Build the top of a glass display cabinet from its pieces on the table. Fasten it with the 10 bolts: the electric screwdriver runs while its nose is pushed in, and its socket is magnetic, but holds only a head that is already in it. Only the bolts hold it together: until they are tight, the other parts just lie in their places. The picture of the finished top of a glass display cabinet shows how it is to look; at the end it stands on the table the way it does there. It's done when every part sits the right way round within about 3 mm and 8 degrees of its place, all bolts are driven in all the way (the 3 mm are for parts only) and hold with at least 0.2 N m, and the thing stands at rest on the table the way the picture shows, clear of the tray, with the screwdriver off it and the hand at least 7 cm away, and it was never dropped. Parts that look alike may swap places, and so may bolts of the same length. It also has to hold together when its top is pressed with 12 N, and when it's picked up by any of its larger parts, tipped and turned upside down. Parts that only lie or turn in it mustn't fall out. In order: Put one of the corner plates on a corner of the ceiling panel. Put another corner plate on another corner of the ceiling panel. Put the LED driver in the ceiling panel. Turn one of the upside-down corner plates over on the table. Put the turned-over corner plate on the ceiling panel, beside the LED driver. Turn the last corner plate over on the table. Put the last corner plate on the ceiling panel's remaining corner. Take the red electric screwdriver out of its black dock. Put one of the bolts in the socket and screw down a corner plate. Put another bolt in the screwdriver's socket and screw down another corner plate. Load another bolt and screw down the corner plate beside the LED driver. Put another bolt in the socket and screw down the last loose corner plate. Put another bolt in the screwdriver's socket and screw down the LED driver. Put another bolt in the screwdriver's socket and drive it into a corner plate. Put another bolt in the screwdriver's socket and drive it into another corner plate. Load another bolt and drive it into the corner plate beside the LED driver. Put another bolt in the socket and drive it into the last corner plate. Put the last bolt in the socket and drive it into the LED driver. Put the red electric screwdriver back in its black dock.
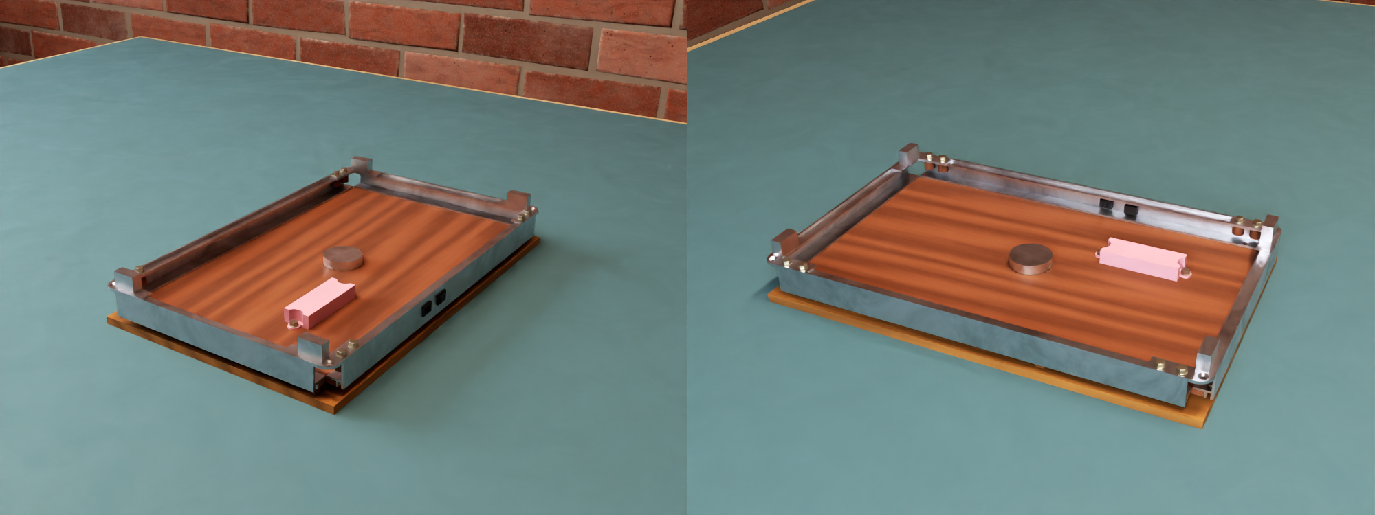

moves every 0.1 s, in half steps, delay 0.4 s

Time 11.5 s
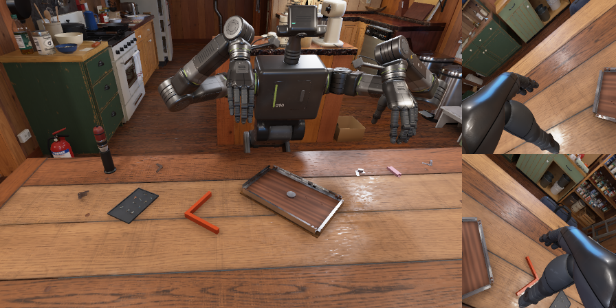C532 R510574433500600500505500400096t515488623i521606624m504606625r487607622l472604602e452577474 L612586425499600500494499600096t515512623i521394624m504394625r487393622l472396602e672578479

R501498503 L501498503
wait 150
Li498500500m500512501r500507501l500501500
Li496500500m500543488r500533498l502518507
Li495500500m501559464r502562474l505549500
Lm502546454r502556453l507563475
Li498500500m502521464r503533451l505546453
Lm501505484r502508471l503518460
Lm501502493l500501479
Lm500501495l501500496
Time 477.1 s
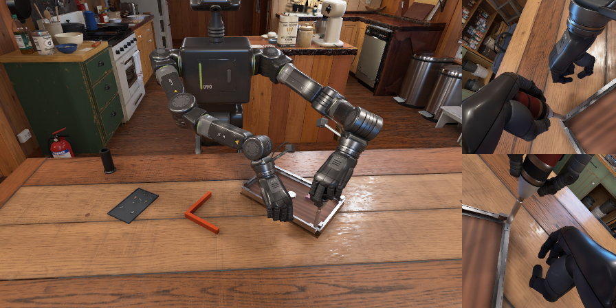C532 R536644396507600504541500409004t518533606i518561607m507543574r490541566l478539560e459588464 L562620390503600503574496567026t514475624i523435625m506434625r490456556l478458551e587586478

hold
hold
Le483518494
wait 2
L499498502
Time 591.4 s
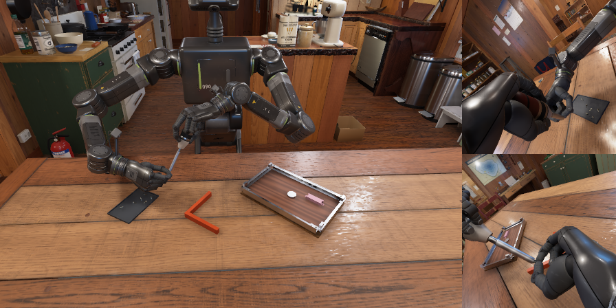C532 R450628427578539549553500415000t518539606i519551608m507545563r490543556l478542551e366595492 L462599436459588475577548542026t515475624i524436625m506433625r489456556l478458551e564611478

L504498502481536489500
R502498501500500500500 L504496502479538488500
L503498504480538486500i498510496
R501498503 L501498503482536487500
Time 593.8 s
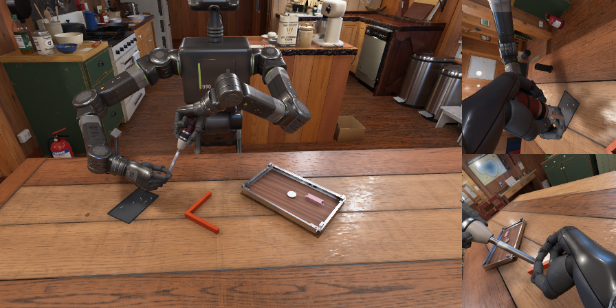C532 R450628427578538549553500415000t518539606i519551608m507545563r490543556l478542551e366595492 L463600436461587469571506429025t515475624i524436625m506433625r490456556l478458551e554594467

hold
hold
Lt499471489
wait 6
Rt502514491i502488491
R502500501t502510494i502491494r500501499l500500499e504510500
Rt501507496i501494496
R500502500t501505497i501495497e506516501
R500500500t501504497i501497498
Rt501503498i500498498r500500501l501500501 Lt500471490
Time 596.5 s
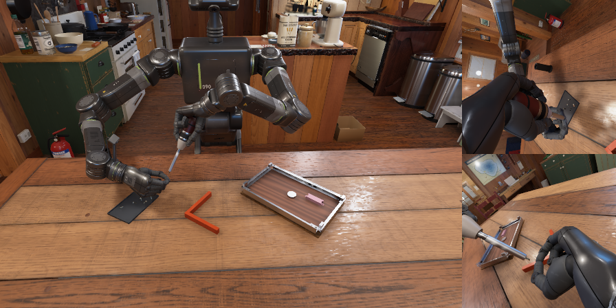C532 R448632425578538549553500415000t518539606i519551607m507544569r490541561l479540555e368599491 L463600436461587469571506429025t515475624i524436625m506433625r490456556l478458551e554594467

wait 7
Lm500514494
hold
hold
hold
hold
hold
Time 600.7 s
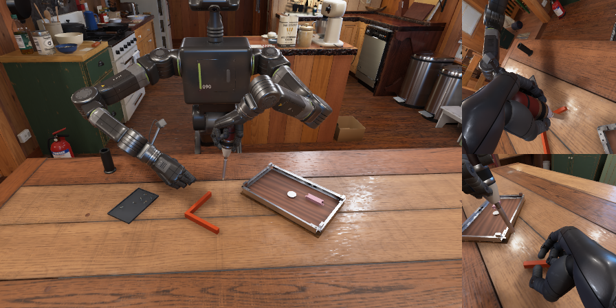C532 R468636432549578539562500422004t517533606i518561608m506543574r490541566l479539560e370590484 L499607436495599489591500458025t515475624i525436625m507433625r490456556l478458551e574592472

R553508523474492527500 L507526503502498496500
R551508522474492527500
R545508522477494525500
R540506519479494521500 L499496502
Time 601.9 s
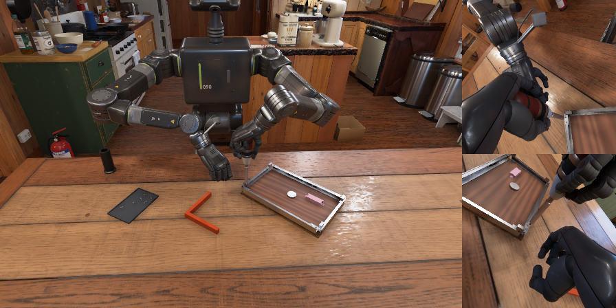C532 R490644441505600506572500431004t517533606i518561607m506543574r490541566l479539560e392584466 L512615436506600500595494470025t515475624i525436625m507433625r490456556l478458551e581592476

hold
hold
hold
hold
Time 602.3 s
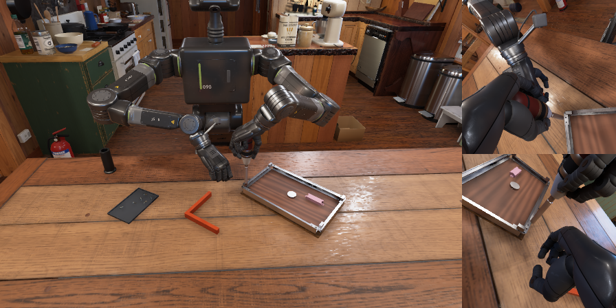C532 R490644441506600506572500431004t517533606i518561607m506543574r490541566l479539560e392585466 L512615436506600500595494470025t515475624i523435625m506433625r490456556l478458551e581592476

hold
hold
hold
hold
hold
hold
hold
hold
hold
hold
Li499509498
hold
hold
hold
Lt500471489
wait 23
L498498504
L497502505
L497508510
L498514508
L500514504
L499508502
hold
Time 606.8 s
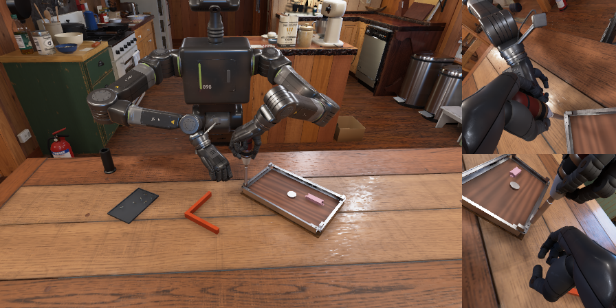C532 R490644441506600506572500431004t517533606i518561607m506543574r490541566l479539560e392585466 L512615436506600500595494470025t515475624i524436625m506433625r490456556l478458551e581592477

hold
hold
hold
hold
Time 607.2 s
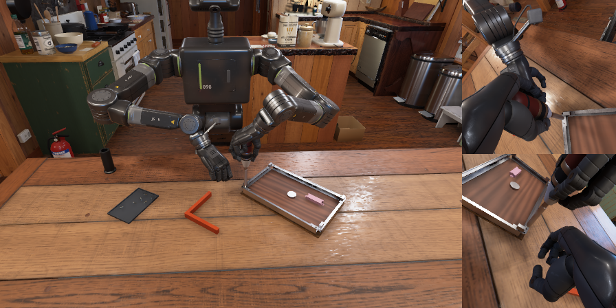C532 R490644441506600506572500431004t517533606i518561607m506543574r490541566l479539560e392585466 L512618437507600500595494470025t515475624i524436625m506433625r490456556l478458551e582594477

L499496502
L499498502
L499502502
L499506502
L499504502
L501502503
hold
L499500502
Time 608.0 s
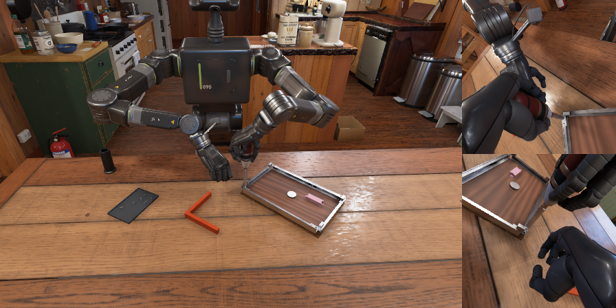C532 R490644441506600506572500431004t517533606i518561607m506543574r490541566l479539560e392585466 L512619437506600500595494470025t515475624i524436625m506433625r490456556l478458551e582594478

L499500502
hold
hold
hold
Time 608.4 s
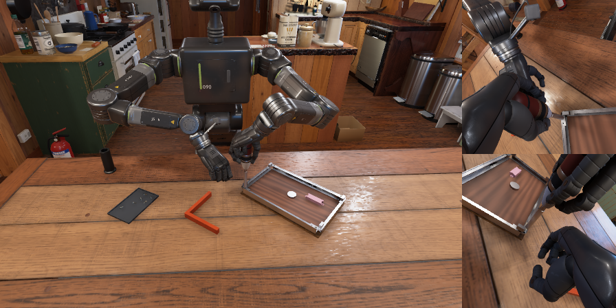C532 R490644441506600506572500431004t517533606i518561607m506543574r490541566l479539560e392585466 L512620437506600500595494470025t515475624i524436625m506433625r490456556l478458551e582595478

L499498502
hold
Le486522502
hold
L499500502
hold
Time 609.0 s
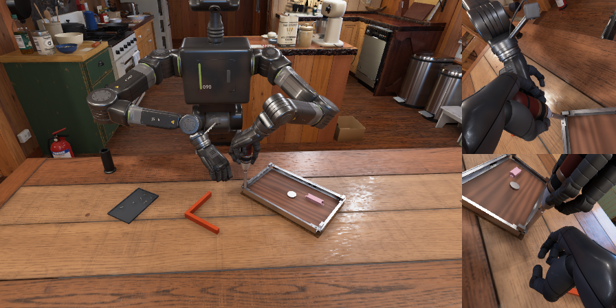C532 R490644441506600506572500431004t517533606i518561607m506543574r490541566l479539560e392585466 L512621437506600500595494470025t515475624i524436625m506433625r490456556l478458551e582595478

hold
hold
hold
hold
hold
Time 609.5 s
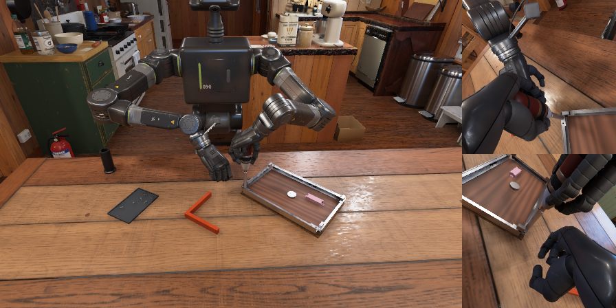C532 R490644441506600506572500431004t517533606i518561607m506543574r490541566l479539560e392585466 L512621437506600500595494470025t515475624i524436625m506433625r490456556l478458551e580598478

L501498503
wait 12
L499502502
L499506502
L499508502t501471490
L499510502
hold
hold
L501506503
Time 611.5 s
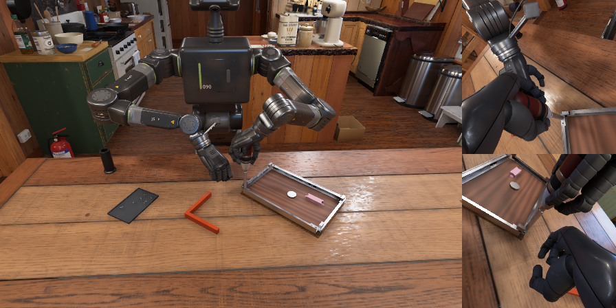C532 R490644441506600506572500431004t517533606i518561607m506543574r490541566l479539560e392585466 L512621437506600500595494470025t515475624i524436625m506433625r490456556l478458551e580598478

hold
hold
L499508502500502500500
hold
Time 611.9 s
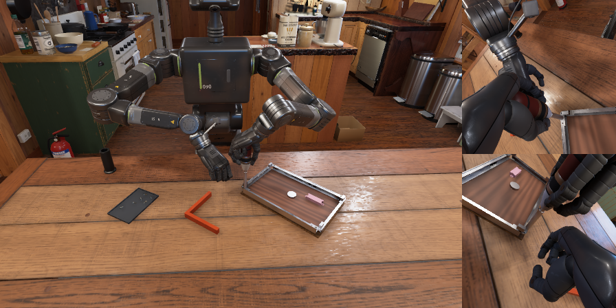C532 R490644441506600506572500431004t517533606i518561607m506543574r490541566l479539560e392585466 L512622437506600500595494470025t515475624i524436625m506433625r490456556l478458551e580598478

hold
hold
L501506503
hold
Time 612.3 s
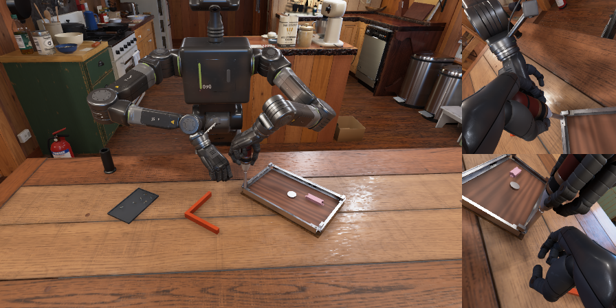C532 R490644441506600506572500431004t517533606i518561607m506543574r490541566l479539560e392585466 L512622437506600500595494469025t515475624i524436625m506433625r490456556l478458551e580598479

L501508503
hold
L501506503502502501500
hold
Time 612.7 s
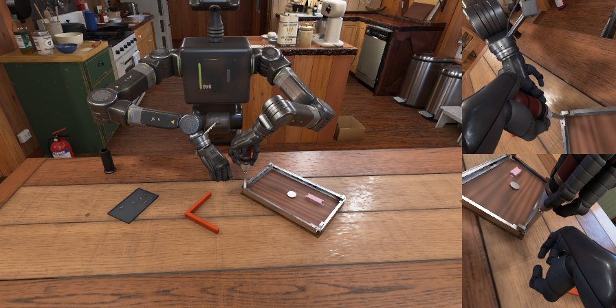C532 R490644441506600506572500431004t517533606i518561607m506543574r490541566l479539560e392585466 L512622437506600500595494469025t515475624i524436625m506433625r490456556l478458551e580599479

L499508502
hold
hold
hold
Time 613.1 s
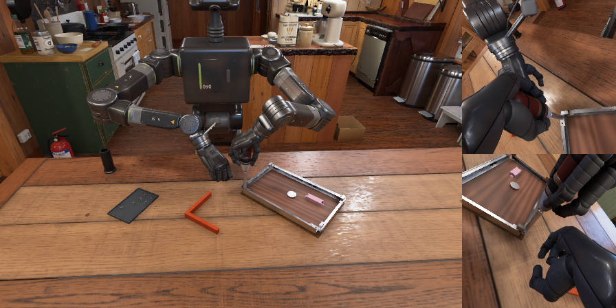C532 R490644441506600506572500431004t517533606i518561607m506543574r490541566l479539560e392585466 L512622437506600500595494469025t515475624i524436625m506433625r490456556l478458551e580599479

hold
hold
L499506502500502500500
hold
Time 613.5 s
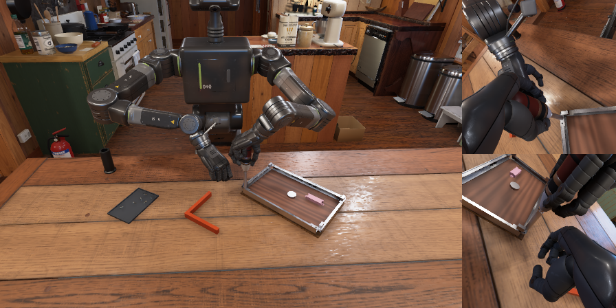C532 R490644441506600506572500431004t517533606i518561607m506543574r490541566l479539560e392585466 L512622437506600500595494468025t515475624i524436625m506433624r490456556l478458551e580599479

hold
L501508503
hold
Lt498471489
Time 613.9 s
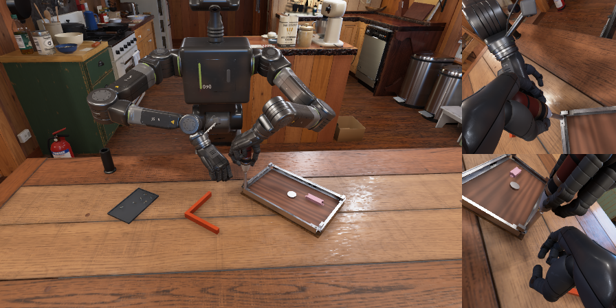C532 R490644441506600506572500431004t517533606i518561607m506543574r490541566l479539560e392585466 L512623437506600500595494468025t515475624i524436625m506433624r490456556l478458551e580599479

L499496502500500500500t495471489i499510497
hold
hold
hold
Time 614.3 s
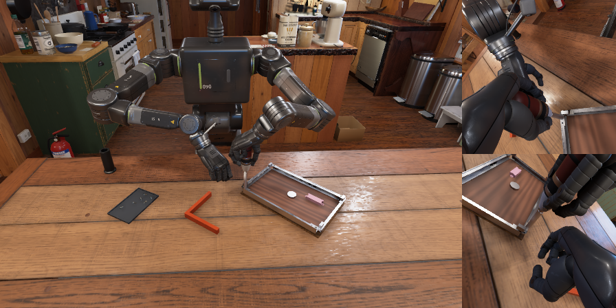C532 R490644441506600506572500431004t517533606i518561607m506543574r490541566l479539560e392585466 L512623437506600500595494468025t519475624i523435625m506434624r490457556l478458551e580599479

hold
Lt496471489i499509497
hold
L501498503m499513495
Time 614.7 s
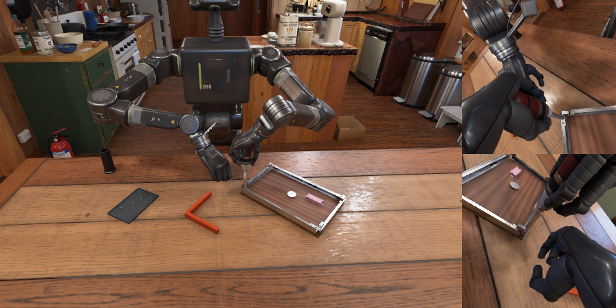C532 R490644441506600506572500431004t517533606i518561607m506543574r490541566l479539560e392585466 L512622437506600500595495468025t517475624i524435625m506434624r490456556l478458551e580599479

L501496503
hold
L499500502m500513495
L499508502
